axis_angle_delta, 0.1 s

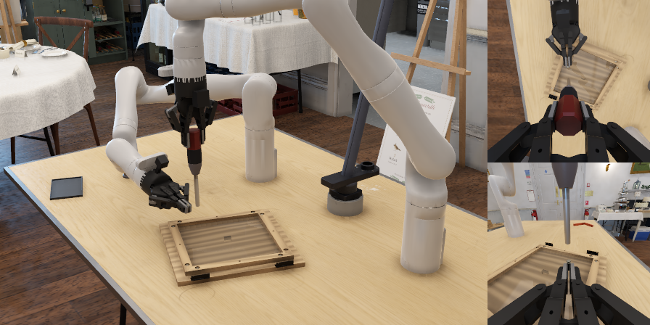R 461 -106 103, -9 98 -15, 100 8 -3, 2. L 454 -47 306, 0 2 -100, -100 -4 0, 32. Camera 1166 1222 821, -52 -77 -37, -83 56 -2

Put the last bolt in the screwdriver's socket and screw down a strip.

right position: -0.2 2.9 -0.3; rotation: 0.71 -0.70 -0.11 1.5; gripper: 0.1
left position: 0.0 0.0 0.1; gripper: 2.2
